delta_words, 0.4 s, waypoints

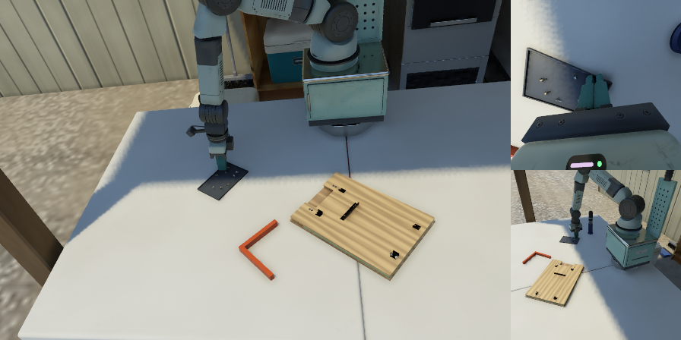R -257 875 1012, -11 99 4, 6 -4 100, 5. Camera 1654, -11 67 74, 99 16 0

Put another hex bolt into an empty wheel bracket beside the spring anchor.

R right 1 up 6 tipaway 0 close 1
